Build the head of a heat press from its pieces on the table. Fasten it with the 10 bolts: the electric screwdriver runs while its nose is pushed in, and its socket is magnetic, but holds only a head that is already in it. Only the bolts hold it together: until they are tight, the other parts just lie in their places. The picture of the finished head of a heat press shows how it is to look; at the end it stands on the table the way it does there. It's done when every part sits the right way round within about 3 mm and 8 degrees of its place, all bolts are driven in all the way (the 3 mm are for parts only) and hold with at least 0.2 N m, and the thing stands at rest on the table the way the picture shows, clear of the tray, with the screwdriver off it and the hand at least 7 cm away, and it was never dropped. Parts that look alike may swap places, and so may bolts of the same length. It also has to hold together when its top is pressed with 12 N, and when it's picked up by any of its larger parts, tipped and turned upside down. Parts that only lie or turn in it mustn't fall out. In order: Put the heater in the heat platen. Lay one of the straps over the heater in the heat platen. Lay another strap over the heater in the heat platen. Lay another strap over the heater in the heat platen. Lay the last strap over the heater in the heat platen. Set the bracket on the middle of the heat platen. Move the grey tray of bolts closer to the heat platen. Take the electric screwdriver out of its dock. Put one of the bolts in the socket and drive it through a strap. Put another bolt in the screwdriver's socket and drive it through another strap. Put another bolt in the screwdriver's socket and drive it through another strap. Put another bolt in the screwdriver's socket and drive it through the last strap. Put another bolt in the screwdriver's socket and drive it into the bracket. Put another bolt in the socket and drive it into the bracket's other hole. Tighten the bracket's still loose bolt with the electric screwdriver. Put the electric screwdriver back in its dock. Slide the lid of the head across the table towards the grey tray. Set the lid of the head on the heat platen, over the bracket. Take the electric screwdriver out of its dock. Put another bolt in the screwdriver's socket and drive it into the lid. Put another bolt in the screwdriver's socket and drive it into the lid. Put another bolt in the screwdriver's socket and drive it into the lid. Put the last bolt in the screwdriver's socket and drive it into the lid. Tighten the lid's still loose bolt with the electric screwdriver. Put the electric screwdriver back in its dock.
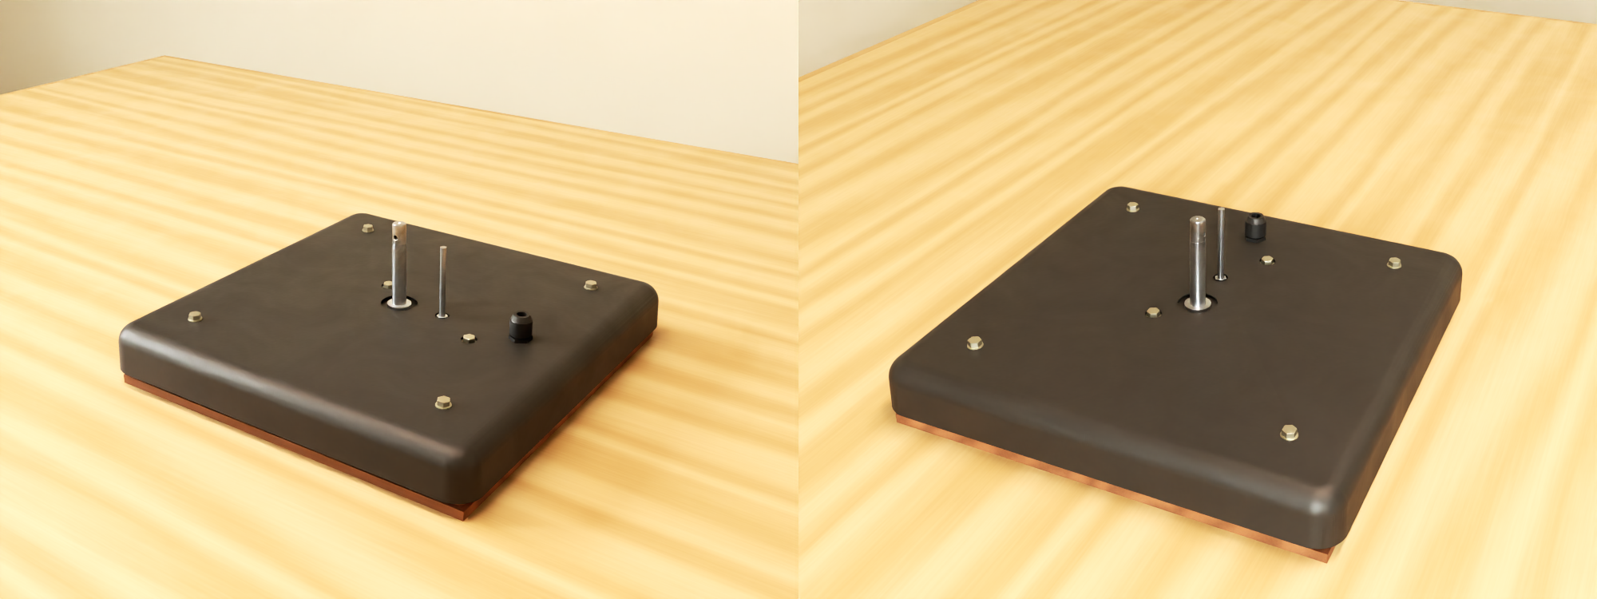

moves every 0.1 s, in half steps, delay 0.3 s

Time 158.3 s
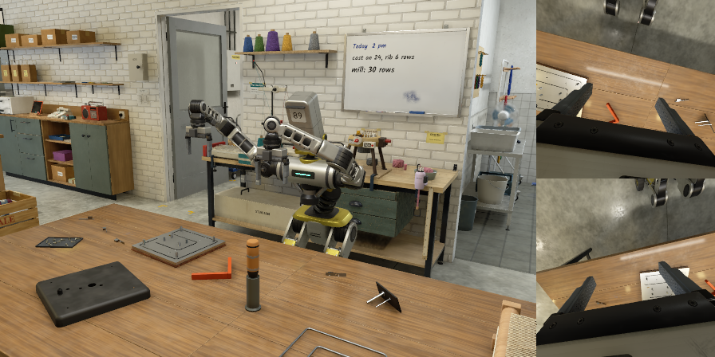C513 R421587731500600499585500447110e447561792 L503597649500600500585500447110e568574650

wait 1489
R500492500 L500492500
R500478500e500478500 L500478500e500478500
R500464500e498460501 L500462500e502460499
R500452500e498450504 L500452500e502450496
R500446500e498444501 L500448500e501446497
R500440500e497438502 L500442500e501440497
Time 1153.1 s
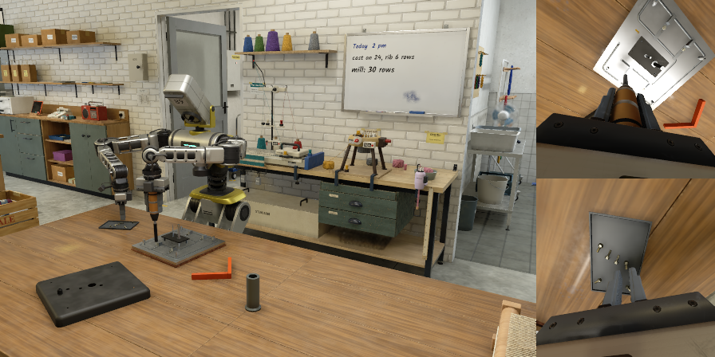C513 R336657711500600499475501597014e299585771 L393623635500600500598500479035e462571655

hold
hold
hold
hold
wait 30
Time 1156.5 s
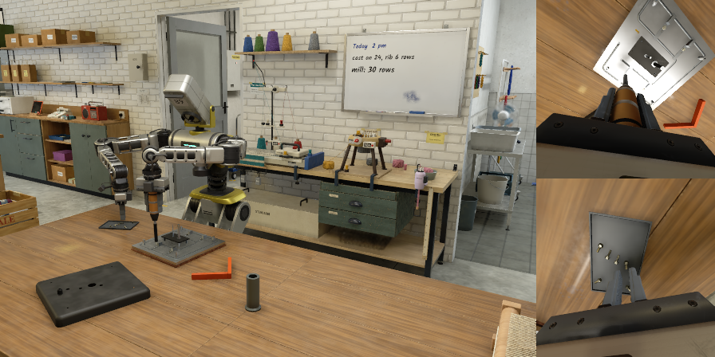C513 R336657711500600499475501597014e299585771 L393623635500600500598500479035e462571655

hold
hold
hold
hold
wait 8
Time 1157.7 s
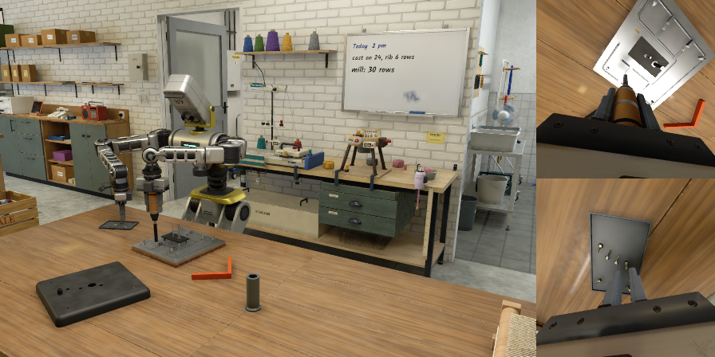C513 R336657711500600499475501597014e299585771 L393623635500600500598500479035e462571655

hold
hold
hold
hold
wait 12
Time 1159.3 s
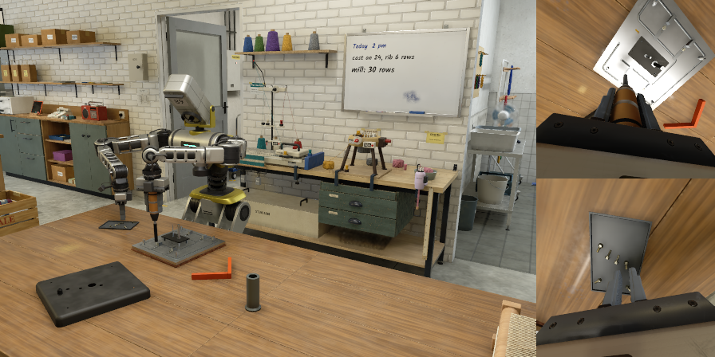C513 R336657711500600499475501597014e299585771 L393623635500600500598500479035e462571655

hold
hold
hold
hold
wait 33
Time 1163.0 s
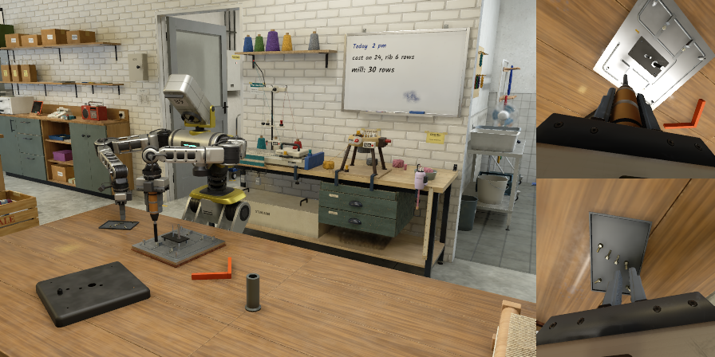C513 R336657711500600499475501597014e299585771 L393623635500600500598500479035e462571655

hold
hold
hold
hold
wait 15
